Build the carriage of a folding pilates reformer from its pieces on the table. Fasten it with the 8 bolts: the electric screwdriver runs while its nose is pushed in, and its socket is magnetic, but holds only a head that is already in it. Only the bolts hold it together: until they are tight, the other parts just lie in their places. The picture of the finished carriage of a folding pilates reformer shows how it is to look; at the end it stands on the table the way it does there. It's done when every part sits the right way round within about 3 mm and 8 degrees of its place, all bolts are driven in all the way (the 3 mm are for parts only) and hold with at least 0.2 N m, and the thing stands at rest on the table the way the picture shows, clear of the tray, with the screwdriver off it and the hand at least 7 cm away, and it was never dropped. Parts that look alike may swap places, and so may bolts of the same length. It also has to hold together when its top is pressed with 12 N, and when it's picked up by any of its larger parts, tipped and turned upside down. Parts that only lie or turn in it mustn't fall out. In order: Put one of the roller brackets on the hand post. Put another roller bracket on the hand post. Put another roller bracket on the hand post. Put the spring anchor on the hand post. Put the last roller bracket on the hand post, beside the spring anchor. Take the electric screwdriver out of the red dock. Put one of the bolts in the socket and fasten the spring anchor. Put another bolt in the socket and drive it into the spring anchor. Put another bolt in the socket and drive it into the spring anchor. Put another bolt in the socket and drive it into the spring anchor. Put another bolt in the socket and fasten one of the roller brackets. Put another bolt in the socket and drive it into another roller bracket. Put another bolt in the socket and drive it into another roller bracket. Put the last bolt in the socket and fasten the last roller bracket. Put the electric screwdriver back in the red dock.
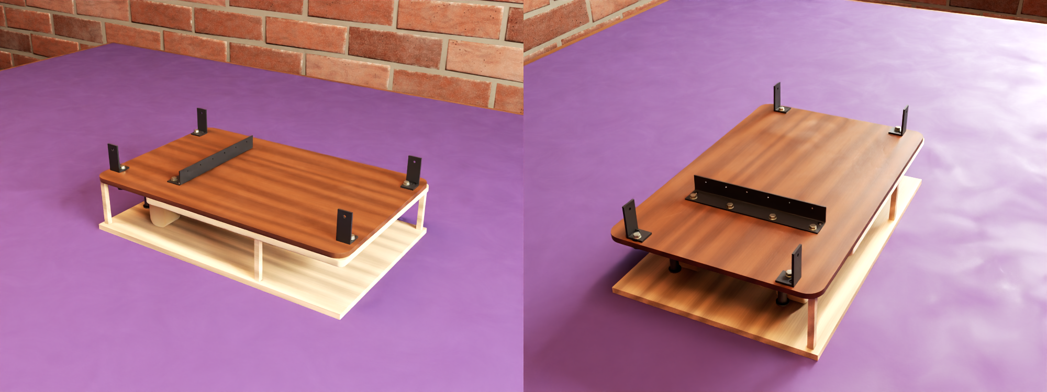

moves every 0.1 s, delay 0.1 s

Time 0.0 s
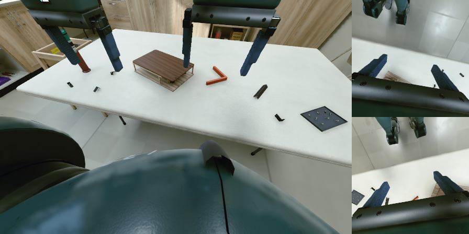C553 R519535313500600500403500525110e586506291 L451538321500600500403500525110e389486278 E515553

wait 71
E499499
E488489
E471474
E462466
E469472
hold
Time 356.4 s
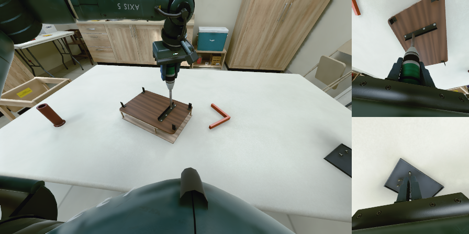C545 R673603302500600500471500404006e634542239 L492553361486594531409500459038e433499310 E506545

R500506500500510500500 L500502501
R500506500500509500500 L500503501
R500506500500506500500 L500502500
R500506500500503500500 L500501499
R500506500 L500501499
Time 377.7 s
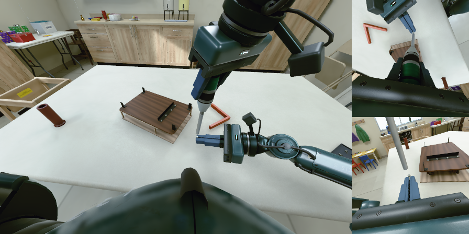C545 R516581310407524527528500596002e628562251 L514538311482594529414500449038e449482297 E506545

hold
hold
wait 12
R500499499500500501500
R500496499500500502500
R500494498501500504500 L500499499501502500500
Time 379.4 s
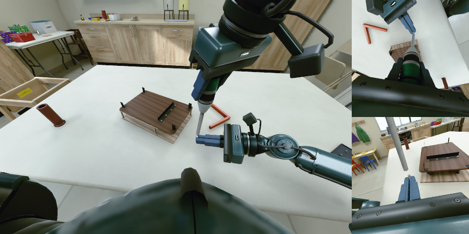C545 R516581310407523527528500596002e628562251 L514538311483594529414499449038e449482297 E506545

R500493498 L500499499501503500500
R500493499 L500499500500502499500
R500493500 L500499500499502499500
R499495500 L500499500500502500500
R500497500 L501499499500499500500
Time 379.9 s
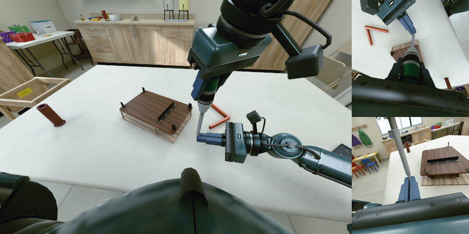C545 R516577309406520527528500596002e628562250 L514538311485594530412500453038e448482298 E506545

L500499499500496500500
R500499499 L500500500
R500499499 L500500500500501500500
R499499499 L501500500500505500500
L501500501501507500500
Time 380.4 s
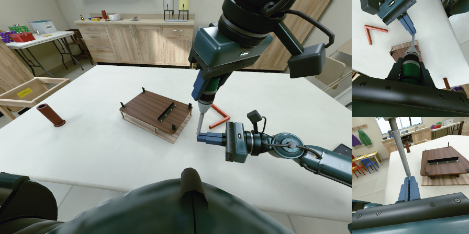C545 R516577309406521527528500596002e628561250 L515538311484594529412500452038e449482298 E506545

R498499500 L500500500500505500500
R498499501 L500500500500503500500
R500499502 L501500500501499500500
L500500499501495499500
R501499500 L500500499500494499500
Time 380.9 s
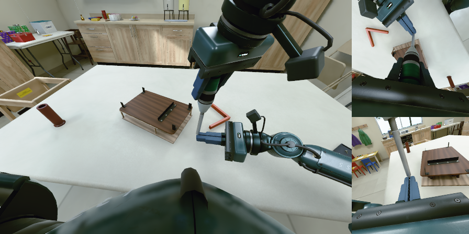C545 R516577309406521527528500596002e628561251 L515538311485594531410500456038e448482298 E506545

R501499499 L499500500499494500500
R501499498 L500500500499497500500
R500499497 L500500500500501500500
R499499498 L500500500500505500500
R498499500 L500500501501507500500
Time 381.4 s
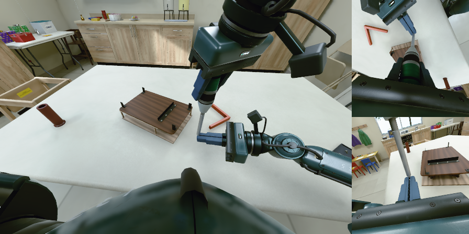C545 R516577309406521527528500596002e628561250 L515538311484594529412500452038e449482298 E506545

R497499501 L500500501501505500500
R498500502 L500499500501503500500
R500500502 L501499500501499499500
R502500502 L501499499500496499500
R501499499
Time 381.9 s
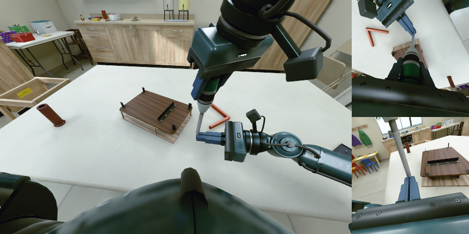C545 R515576309406520527528500596002e628561251 L515538311485594531410500456038e448482298 E506545

R501499498 L500499499
R500499498 L499499500500499500500
L500500500500499500500
L500500500
hold
